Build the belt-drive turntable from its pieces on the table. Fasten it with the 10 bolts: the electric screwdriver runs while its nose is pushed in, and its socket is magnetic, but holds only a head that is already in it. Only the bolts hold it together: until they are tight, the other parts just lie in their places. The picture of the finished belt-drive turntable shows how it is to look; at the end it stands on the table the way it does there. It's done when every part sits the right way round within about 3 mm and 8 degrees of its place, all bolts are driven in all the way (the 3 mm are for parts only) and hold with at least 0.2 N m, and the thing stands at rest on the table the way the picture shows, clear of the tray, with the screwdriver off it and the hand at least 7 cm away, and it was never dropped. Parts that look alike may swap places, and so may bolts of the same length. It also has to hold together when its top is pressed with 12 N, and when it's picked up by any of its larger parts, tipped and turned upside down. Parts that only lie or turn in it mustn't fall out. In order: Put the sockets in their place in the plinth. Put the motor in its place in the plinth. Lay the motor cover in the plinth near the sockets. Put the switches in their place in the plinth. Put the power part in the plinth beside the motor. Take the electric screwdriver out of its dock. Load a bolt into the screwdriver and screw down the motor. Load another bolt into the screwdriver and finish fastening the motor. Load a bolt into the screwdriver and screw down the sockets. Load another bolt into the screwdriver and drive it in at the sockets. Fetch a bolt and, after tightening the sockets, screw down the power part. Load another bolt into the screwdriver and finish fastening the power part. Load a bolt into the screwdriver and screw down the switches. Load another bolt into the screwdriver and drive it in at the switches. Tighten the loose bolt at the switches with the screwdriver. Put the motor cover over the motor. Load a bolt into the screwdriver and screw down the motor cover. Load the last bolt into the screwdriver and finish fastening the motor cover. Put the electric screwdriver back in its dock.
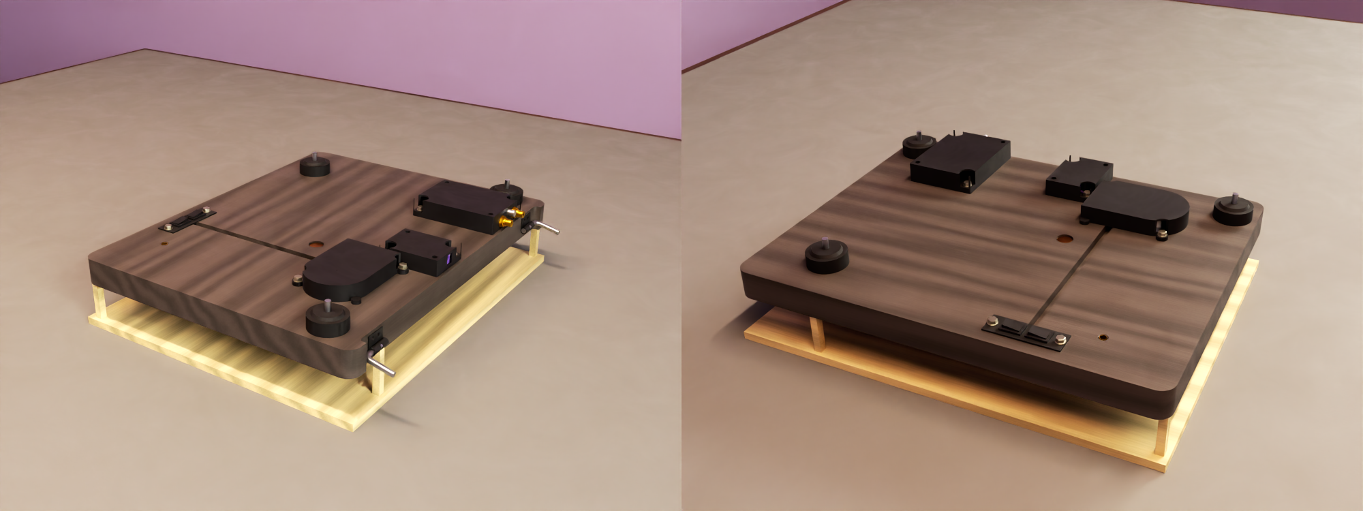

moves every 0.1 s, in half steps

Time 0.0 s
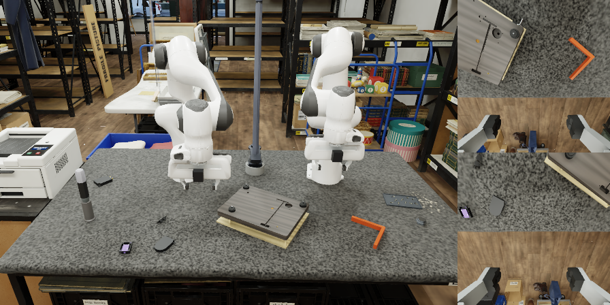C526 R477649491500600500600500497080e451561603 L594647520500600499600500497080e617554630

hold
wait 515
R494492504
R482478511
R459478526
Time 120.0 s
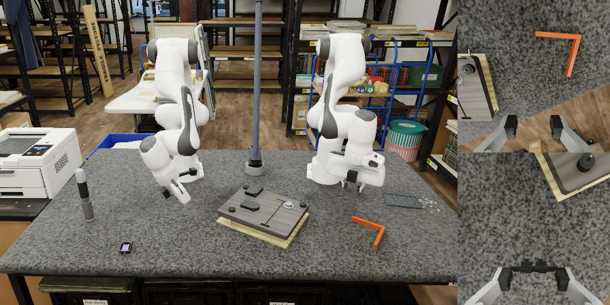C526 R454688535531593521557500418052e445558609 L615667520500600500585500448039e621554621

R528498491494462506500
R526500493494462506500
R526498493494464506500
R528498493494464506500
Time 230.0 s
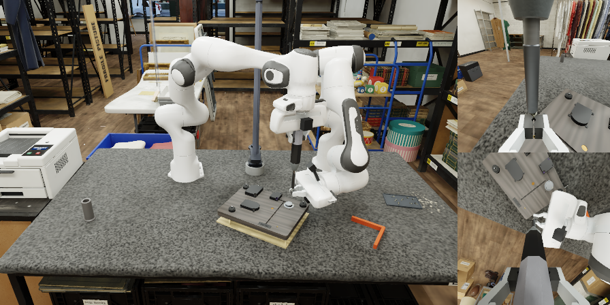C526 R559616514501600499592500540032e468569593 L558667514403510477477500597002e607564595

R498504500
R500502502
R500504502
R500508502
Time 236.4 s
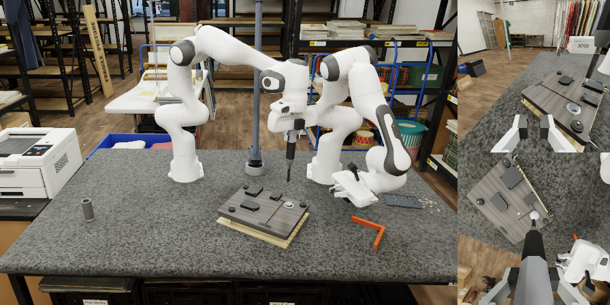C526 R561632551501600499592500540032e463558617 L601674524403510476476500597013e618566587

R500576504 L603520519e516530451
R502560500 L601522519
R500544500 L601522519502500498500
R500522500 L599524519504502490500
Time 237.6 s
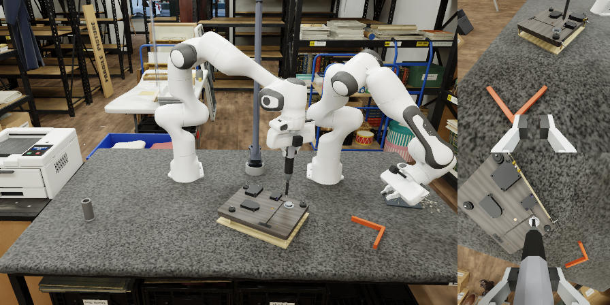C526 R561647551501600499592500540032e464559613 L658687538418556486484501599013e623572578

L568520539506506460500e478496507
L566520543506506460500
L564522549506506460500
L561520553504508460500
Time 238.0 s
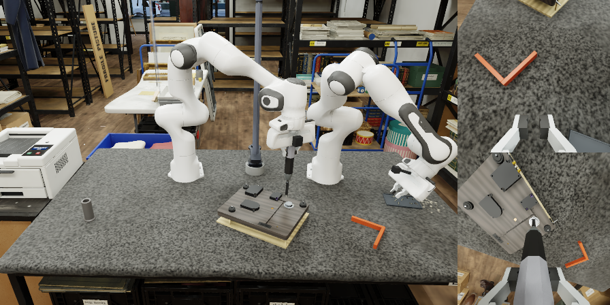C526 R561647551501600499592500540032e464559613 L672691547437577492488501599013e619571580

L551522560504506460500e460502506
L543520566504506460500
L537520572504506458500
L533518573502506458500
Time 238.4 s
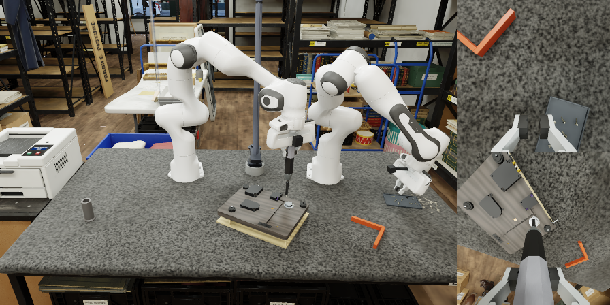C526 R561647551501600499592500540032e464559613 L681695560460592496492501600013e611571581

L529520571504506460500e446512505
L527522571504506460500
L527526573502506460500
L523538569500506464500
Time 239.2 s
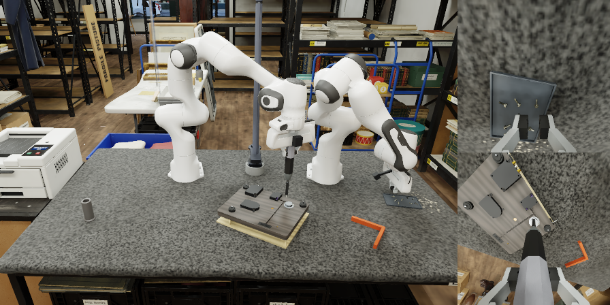C526 R561647551501600499592500540032e464559613 L690710583499600499499501600013e608578574

L498512500500500498500
hold
hold
hold
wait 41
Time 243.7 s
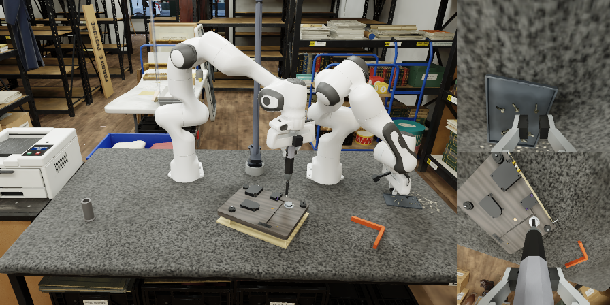C526 R561647551501600499592500540032e464559613 L689711583500600499499501600013e608579573

R500500500 L502504500500500500496
R500510500 L502512502500502500500
R500518500 L504520502500504500500
R502518498 L502524502500504500505
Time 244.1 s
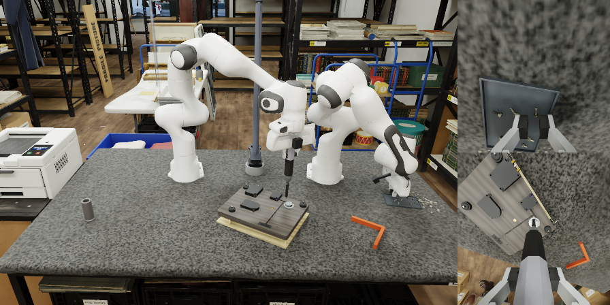C526 R561649551501600499592500540032e464560612 L690714583500600499501501600013e610581571

R504514498 L502522502
R502512498e497504486 L500516502
R500510500 L500512500
R498506498 L502508502
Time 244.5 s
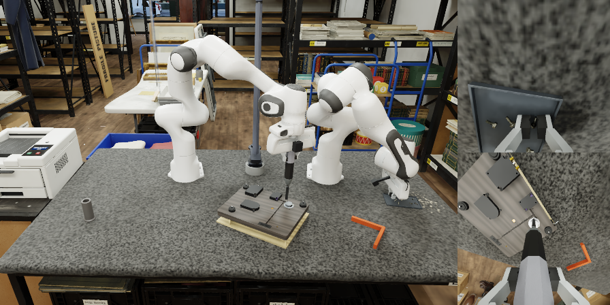C526 R562653551501600499592500540032e464560609 L690718584500600499501501600008e611584568

R500504500 L502506502
R500504500
L498502500
R502500500
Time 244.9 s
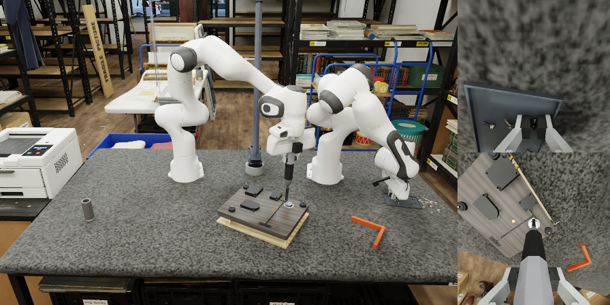C526 R562654551501600499592500540032e465561608 L690718584500600499501501600008e612585567

L498504500
L498504500500500500497
R500498500
hold
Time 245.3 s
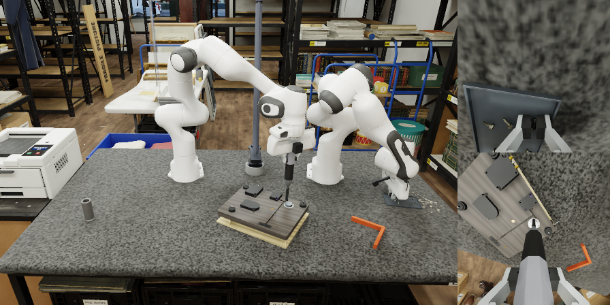C526 R562654551501600499592500540032e465561608 L690718584500600499501501600006e611585567

hold
R500500500
hold
R498502500
hold
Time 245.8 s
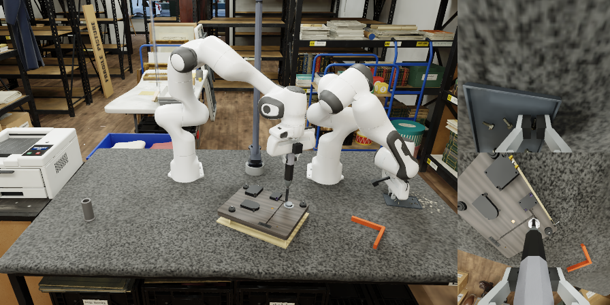C526 R562654551501600499592500540032e465561608 L690718584500600499501501600006e611585567

R500502500
R500502500
hold
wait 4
R500500500
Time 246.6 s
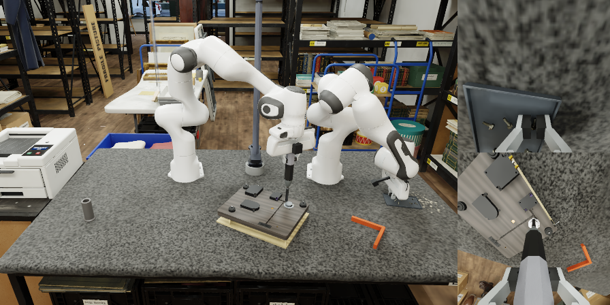C526 R562655551501600499592500540032e465561608 L690718584500600499501501600006e611585567

R500494500
R500492500
hold
hold
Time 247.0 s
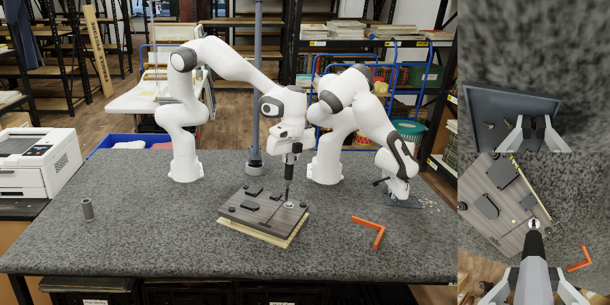C526 R562654551501600499592500540032e465561608 L690718584500600499501501600006e611585567

hold
R502498502
R500500502
hold
R500500500
R500500500
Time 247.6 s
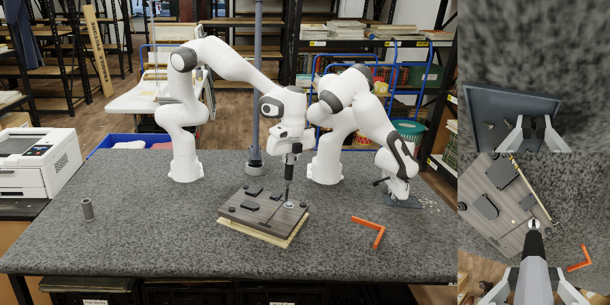C526 R562654551501600499592500540032e465561608 L690718584500600499501501600006e611585567

hold
R498500500
hold
hold
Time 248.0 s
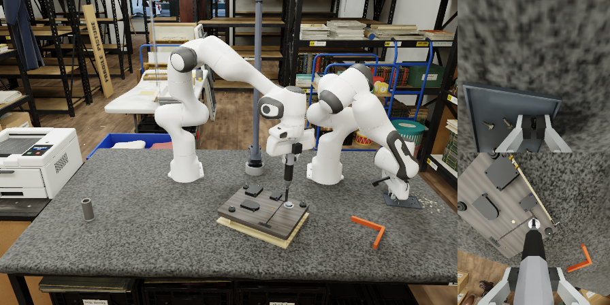C526 R561655551501600499592500540032e465561608 L690718584500600499501501600006e611585567

hold
hold
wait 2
R500498500
R500500498
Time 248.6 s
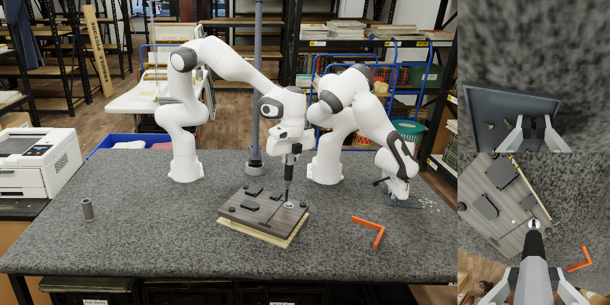C526 R561655551501600499592500540032e465561608 L690718584500600499501501600006e611585567

hold
R500500500
R500502502
R500504502
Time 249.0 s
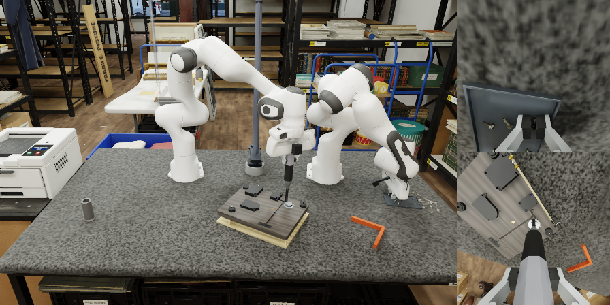C526 R561655551501600499592500540032e465561608 L690718584500600499501501600006e611585567

R500502500
hold
hold
R500498500
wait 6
L498504498500500502514
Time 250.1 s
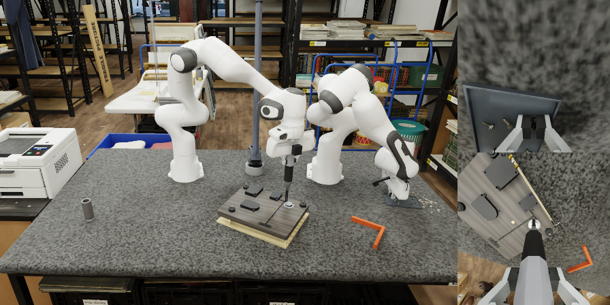C526 R561656551501600499592500540032e465561608 L690718584500600499501501600006e611585567

R500500500 L498504498500500502503
R500502500
R500506500
R500508500 L500502500
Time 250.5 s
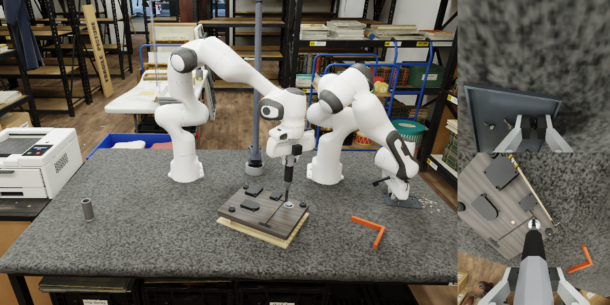C526 R562656551501600499592500540032e465561607 L690718584500600499501501600008e611585567

R500496500 L500500502
hold
hold
hold
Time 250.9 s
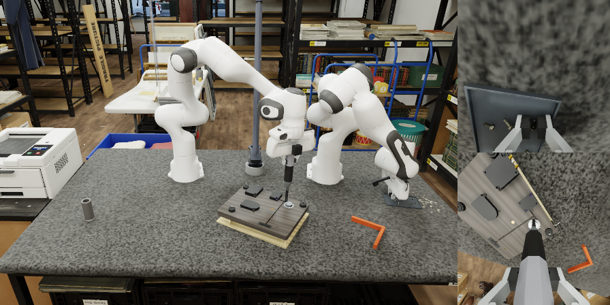C526 R562656551501600499592500540032e465561608 L690718584500600499501501600008e612585567

hold
hold
hold
Le492508496
hold
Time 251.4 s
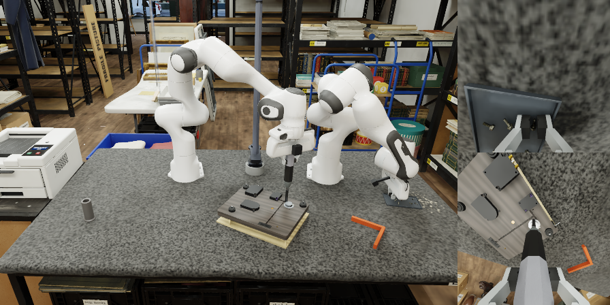C526 R562656551501600499592500540032e465561608 L690718584500600499501501600008e611585567

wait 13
R500498500
R500500500
R500504500
R500508500
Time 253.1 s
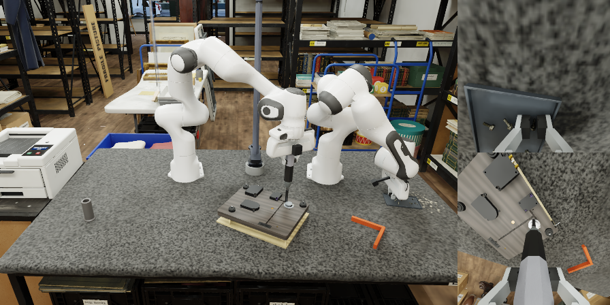C526 R562656551501600499592500540032e465561607 L690718584500600499501501600008e610586567

R500510500
R500510500
R498510502
hold
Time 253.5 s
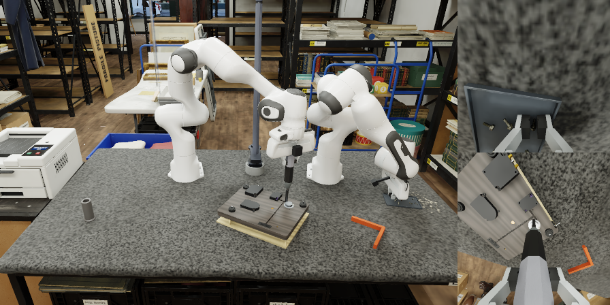C526 R562657551500600499592500540032e465561607 L690718584500600500501501600008e610586567

hold
hold
hold
hold
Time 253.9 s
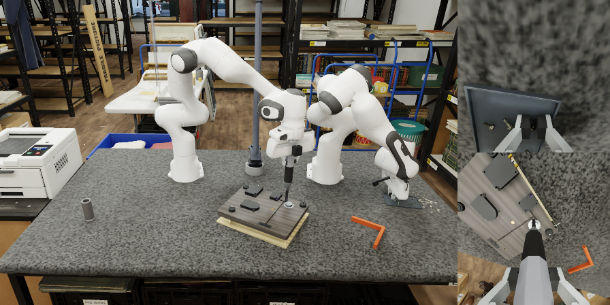C526 R562657551500600499592500540032e465561607 L690718584500600499501501600008e610586567

R498508498
hold
hold
R498508500
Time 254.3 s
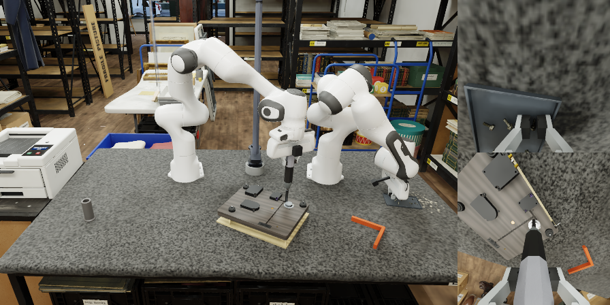C526 R562657551500600499592500540032e465561607 L690718584500600499501501600008e610586567

hold
hold
R498508500
R498508498
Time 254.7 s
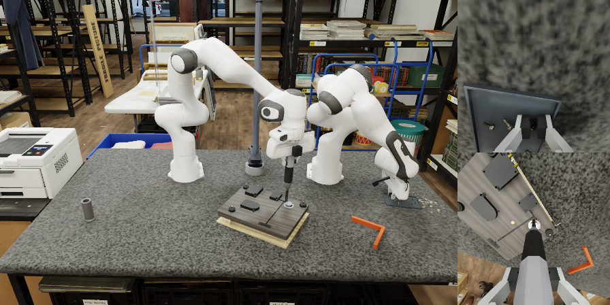C526 R562657551501600499592500540032e465561607 L690718584500600499501501600008e610586567

hold
hold
R498508502
R498508500
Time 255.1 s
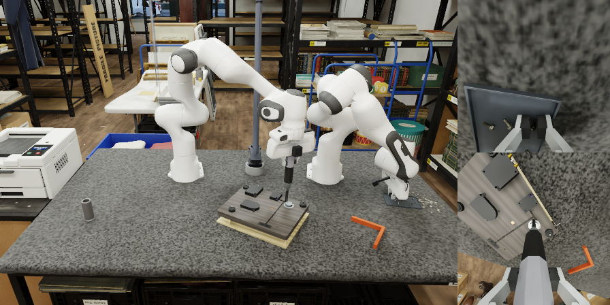C526 R562658551500600499592500540032e465562607 L690718584500600499501501600008e610586567

hold
R500508500
hold
hold
